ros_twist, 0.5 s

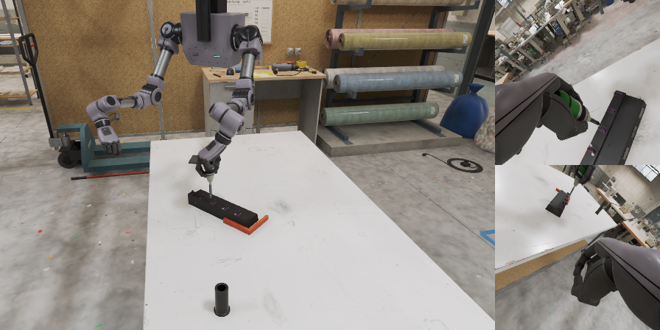R 579 -230 144, 0 0 -100, 50 87 0, 0, tips 16 41 108, 21 51 109, 5 44 70, -11 40 62, -27 38 56. L 644 288 198, -6 3 -100, -69 72 7, 29, tips 15 -24 124, 22 -68 125, 5 -68 125, -12 -43 56, -28 -40 51. Base. Camera 1704 847 831, -84 -32 -45, -36 93 2

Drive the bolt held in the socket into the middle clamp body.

right_twist: {linear: {x: 0.000, y: 0.000, z: 0.000}, angular: {x: 0.00, y: 0.00, z: 0.00}}
right_gripper: {position: 0.001}
right_thumb: {thumb_x: 0.000, thumb_y: 0.000, thumb_z: 0.000}
right_index: {index_x: 0.000, index_y: 0.000, index_z: 0.000}
right_middle: {middle_x: 0.000, middle_y: 0.000, middle_z: 0.000}
right_ring: {ring_x: 0.000, ring_y: 0.000, ring_z: 0.000}
right_little: {little_x: 0.000, little_y: 0.000, little_z: 0.000}
left_twist: {linear: {x: 0.000, y: 0.002, z: -0.029}, angular: {x: 0.00, y: 0.00, z: 0.00}}
left_gripper: {position: 0.014}
left_thumb: {thumb_x: 0.000, thumb_y: 0.000, thumb_z: 0.000}
left_index: {index_x: 0.000, index_y: 0.000, index_z: 0.000}
left_middle: {middle_x: 0.000, middle_y: 0.000, middle_z: 0.000}
left_ring: {ring_x: 0.000, ring_y: 0.000, ring_z: 0.000}
left_little: {little_x: 0.000, little_y: 0.000, little_z: 0.000}
cmd_vel: {linear: {x: 0.000, y: 0.000}, angular: {z: 0.000}}
